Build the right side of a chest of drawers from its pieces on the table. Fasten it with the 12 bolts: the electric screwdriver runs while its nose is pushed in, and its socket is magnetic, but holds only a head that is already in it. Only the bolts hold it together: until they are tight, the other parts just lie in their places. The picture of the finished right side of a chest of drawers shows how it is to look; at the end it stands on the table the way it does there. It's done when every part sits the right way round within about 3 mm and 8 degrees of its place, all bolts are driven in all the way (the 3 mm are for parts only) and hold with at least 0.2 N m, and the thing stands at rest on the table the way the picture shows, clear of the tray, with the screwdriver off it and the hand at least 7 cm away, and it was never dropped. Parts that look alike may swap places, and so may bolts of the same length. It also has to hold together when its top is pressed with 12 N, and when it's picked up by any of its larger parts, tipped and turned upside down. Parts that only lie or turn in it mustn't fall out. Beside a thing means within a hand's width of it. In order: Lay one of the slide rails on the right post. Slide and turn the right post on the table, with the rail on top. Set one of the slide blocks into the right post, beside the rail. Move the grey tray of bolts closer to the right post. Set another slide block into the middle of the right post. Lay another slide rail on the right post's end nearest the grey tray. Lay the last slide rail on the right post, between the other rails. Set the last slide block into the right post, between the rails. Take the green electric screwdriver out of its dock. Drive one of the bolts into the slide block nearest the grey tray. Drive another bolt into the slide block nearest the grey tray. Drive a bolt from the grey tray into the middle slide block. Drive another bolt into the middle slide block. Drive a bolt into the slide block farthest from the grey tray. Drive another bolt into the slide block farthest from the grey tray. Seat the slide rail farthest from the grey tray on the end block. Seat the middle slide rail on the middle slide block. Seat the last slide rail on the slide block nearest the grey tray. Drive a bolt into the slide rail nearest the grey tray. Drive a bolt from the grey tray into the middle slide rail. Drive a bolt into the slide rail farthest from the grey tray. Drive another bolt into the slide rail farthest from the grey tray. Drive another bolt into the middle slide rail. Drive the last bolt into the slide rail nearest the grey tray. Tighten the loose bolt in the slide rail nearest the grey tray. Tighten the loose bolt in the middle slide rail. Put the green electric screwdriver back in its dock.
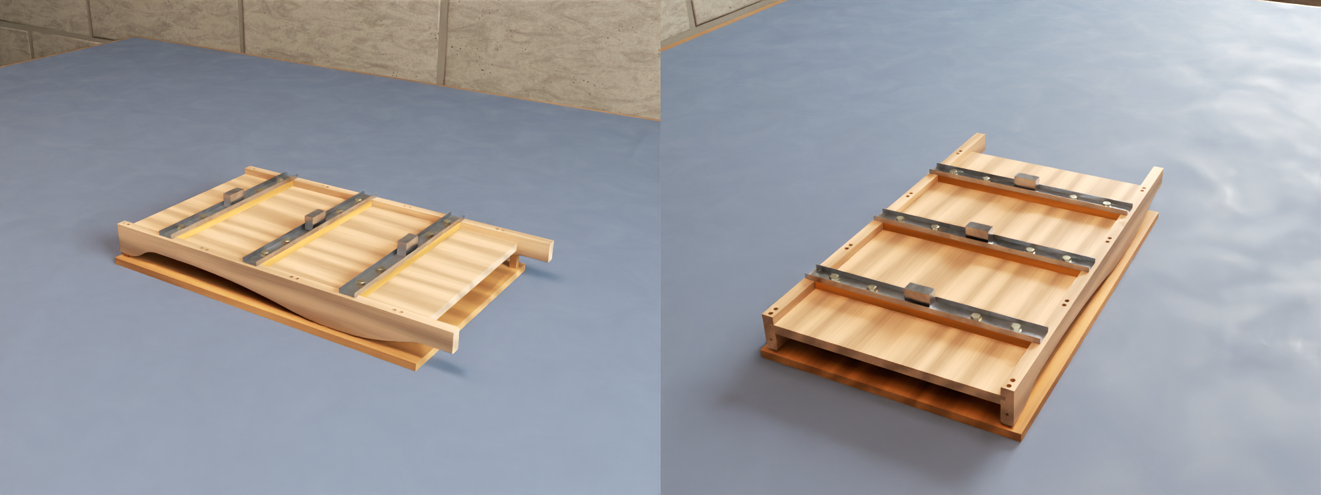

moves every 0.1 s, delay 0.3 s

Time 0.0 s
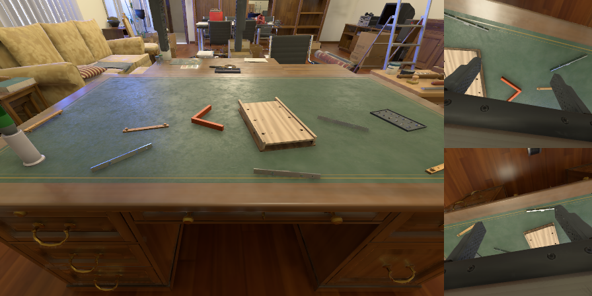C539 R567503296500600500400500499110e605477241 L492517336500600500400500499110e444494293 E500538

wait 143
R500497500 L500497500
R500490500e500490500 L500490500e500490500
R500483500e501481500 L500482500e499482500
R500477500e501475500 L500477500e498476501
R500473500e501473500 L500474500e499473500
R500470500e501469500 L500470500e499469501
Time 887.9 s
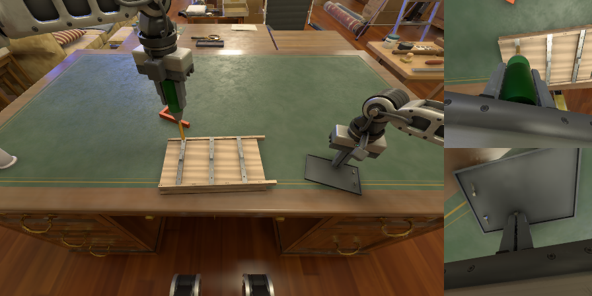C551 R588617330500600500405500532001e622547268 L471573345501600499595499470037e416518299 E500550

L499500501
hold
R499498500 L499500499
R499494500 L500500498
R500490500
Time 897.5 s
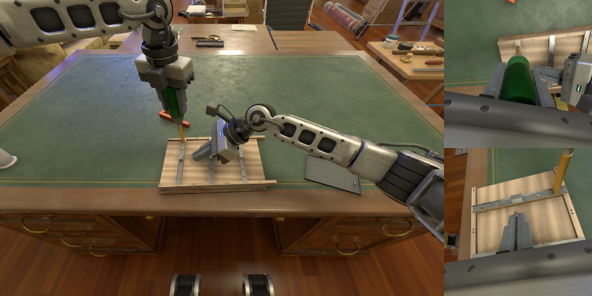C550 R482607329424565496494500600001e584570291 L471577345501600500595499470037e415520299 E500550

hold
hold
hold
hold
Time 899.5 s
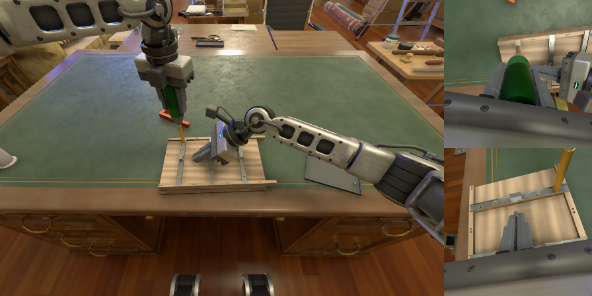C551 R481608329424565496494500600001e583571291 L471577345501600500595499470037e415519299 E500550

L501490499
L501489499
R500501500 L501487498
R501496500 L501481493
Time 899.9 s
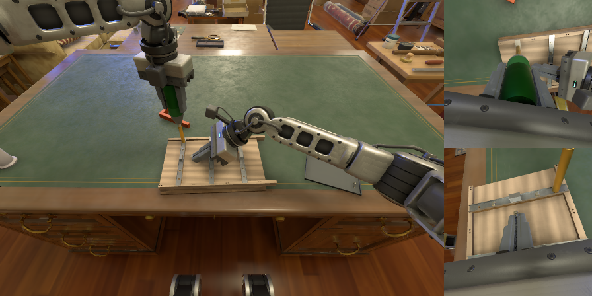C551 R481609329424565496494500600001e583571291 L471576345501600499595499470037e415519299 E500550

R501490501500500500500 L501475486
R501482501500499503500 L499471478
R501478500499499505500 L498470471
R500479500499498508500 L499473468
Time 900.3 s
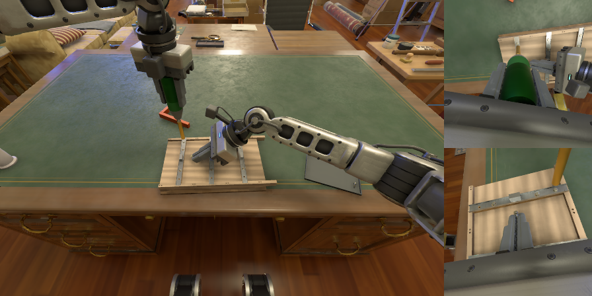C551 R481608329424565496494500600001e583571291 L471570343501600499595499470037e415516298 E500550

R498481501499497512500 L500476470
R496486501498497515500 L499483478
R495490501497496517500 L499489485
R494491500498496518500 L499495492
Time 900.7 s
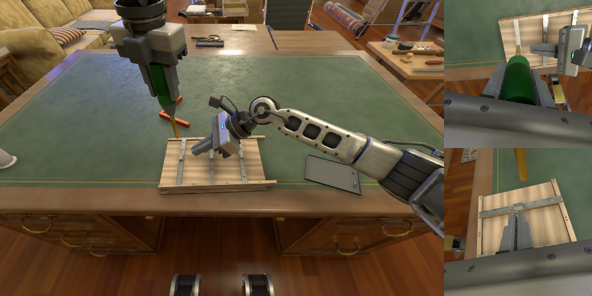C551 R482600329420559494492500600001e585570291 L471558332501600500595499470037e410511294 E500550

R494491500498496518500
R491493500498497516500 L500499500
R489495500498497513500
R487496499499498509500
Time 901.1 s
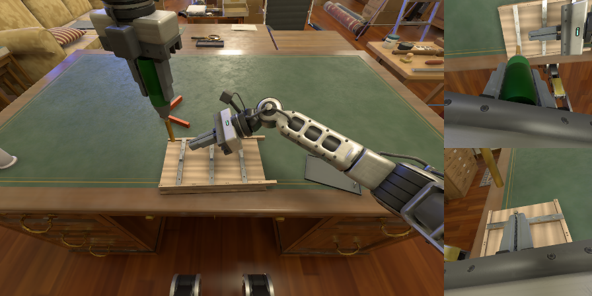C551 R480594329408538487486501599001e583576287 L471553325501600499595499470037e407508291 E500550

R487498498500499505500
R489500498500500503500
R492501498500500501500
hold
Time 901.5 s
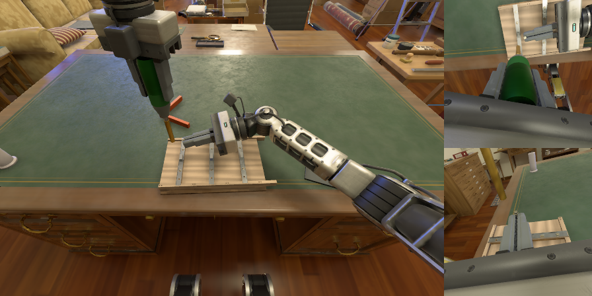C551 R475592329403519482482501598001e576582285 L471553325501600499595499470037e407508291 E500550

hold
R500500500
hold
hold
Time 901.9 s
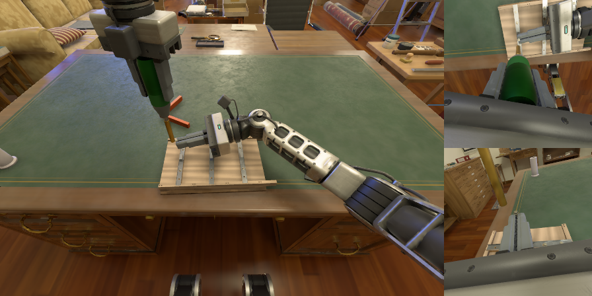C551 R472592328403516482481500598001e573583285 L471553325501600499595499470037e407508291 E500550

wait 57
L501500502
L501501505
L501502507
L501502507
L502502505
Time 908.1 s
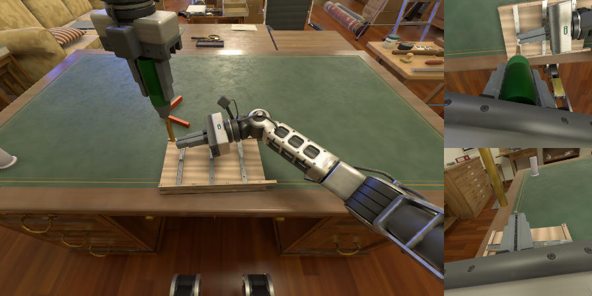C551 R472592329403517482481500598001e573582285 L471553325501600499595499470037e408508292 E500550

L501501504
L500502502
L500502500501503500500
L500502500501510500500
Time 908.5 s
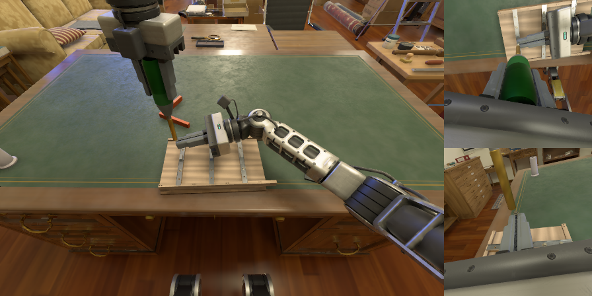C551 R472592328403517482481500598001e573582285 L471555328501600499595499470037e409509293 E500550

L500501501500516500500e500499500
L499500500500519500500
L499500500500520500500
L500500499500519500500
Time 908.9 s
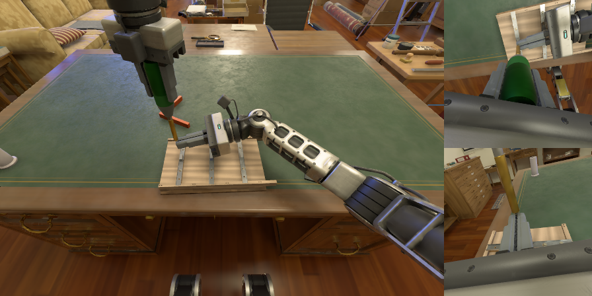C551 R472592329403517482481500598001e573582285 L471556328501600500592499460037e409510293 E500550

L501499500500519500500
L501499500500519500500
R500499500 L500499500500519500500
L500499500500519500500
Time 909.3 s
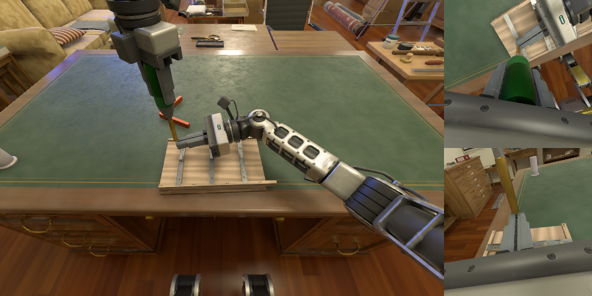C551 R472592328403517482481501598001e573583285 L471557328501600500577499436037e409511293 E500550

L500499500500519500500
L500500499500519500500
L500499499500519499500
L500498500500519499500
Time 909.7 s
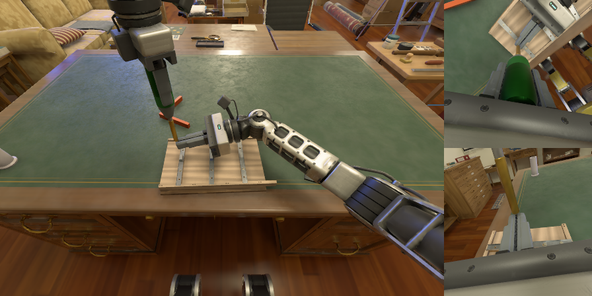C551 R472592328403517482481500598001e573583285 L471557329500600499555499416037e409512294 E500550

L501498500499519500500
L501499501499519500500
L500499500500520499500
L499498500500520499500
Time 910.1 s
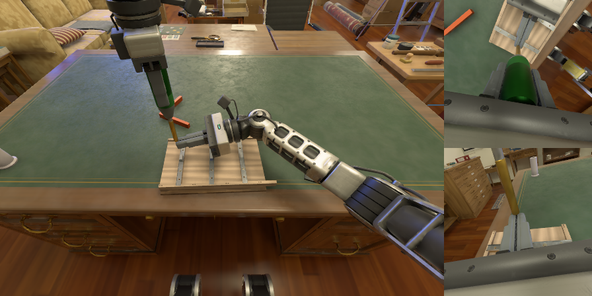C551 R472592328403516482481500598001e573583285 L471557329500600500528500404037e409513294 E500550

L500498500500519500500
L501498500499519500500
L501499500499516500500e500498500
L500500500500509499500
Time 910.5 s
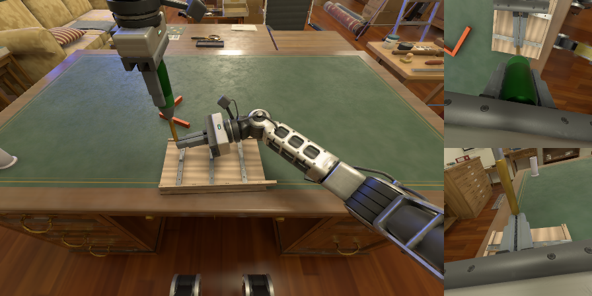C551 R472592329403516482481500598001e573583285 L471557329501600500499500400037e409514294 E500550

hold
hold
L500499500
hold
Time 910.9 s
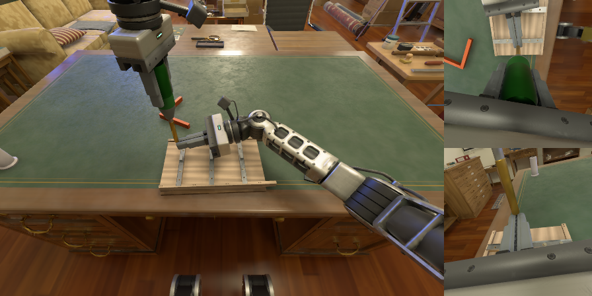C551 R472593329403517482481500598001e573583285 L471558329501600499480500402037e409515294 E500550

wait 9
R500500500500500500515
hold
hold
hold
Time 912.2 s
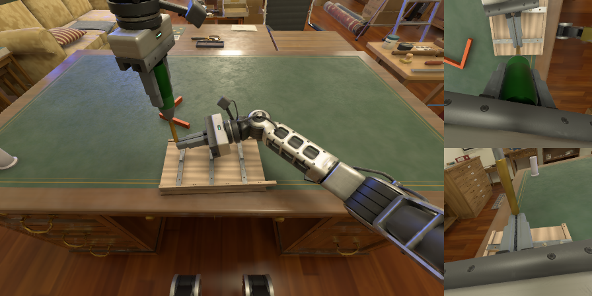C551 R472593328403517482481500598001e573583285 L471557329501600499480499402037e409515294 E500550

hold
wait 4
R503499500 L500499500
R508499501
R515498501499501499500
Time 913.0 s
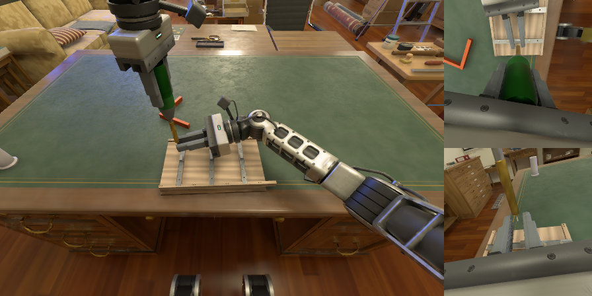C551 R472593329403517482481501598016e573583285 L471558329501600499480499402037e409515294 E500550

R520498501497503499503
R525499501495506497500 L501499497
R528501500493509495495 L501501494500500501500
R528502498491511494500 L500505490
